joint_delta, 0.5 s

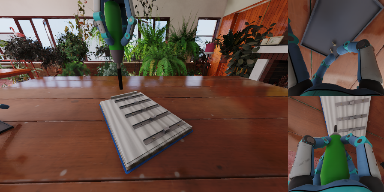R joints 101 42 -68 98 -76 97 34, 431 -84 242, 1 0 -100, -70 -71 -1, 26, tips 0 -20 122, 20 0 122, 0 19 122, -20 0 122. L joints 74 58 -76 71 -89 78 -117, 562 367 33, 0 0 -100, -82 -57 0, 10, tips 0 12 111, 97 0 108, 0 -12 111, -96 0 108. Torso joints 357. Base. Head -24 25. Camera 163 -37 219, 83 -36 -42, -40 -92 0

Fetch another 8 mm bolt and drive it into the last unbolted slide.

R619403497351568540494485t501530479i460499466m504461468r539499468 L500500500498500500485501t500500500i499500500m500500500r500500500 B500500500 E499500
